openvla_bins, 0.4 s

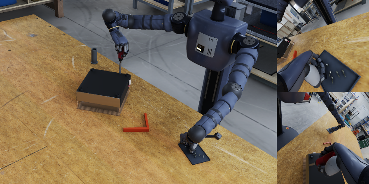R -96 -215 1967, -10 82 56, 69 46 -55, 22, tips 15 26 124, 24 62 125, 6 63 125, -10 43 56, -22 42 51. L 248 284 1695, -6 83 55, 4 55 -83, 0, tips 18 -39 106, 20 -51 108, 7 -45 63, -11 -43 56, -22 -42 51. Base. Camera 1152, 6 -83 -55

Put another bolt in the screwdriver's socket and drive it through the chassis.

128 128 128 128 128 128 18 128 129 128 128 128 128 128 128 128 128 128 128 128 128 128 128 128 128 128 128 128 0 128 136 130 127 119 132 128 128 128 128 128 128 128 128 128 128 128 128
